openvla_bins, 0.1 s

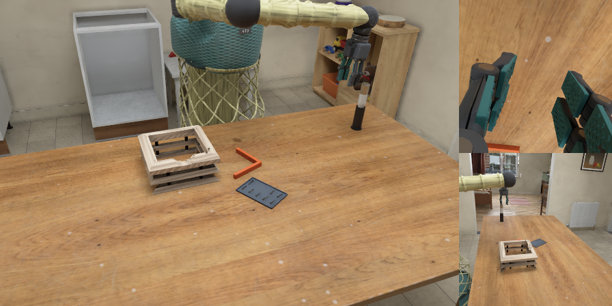R 465 -291 1515, -13 86 50, 49 49 -72, 49. Base. Camera 816, 1 -84 -54

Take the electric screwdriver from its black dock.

141 121 134 130 129 125 121 128 128 128
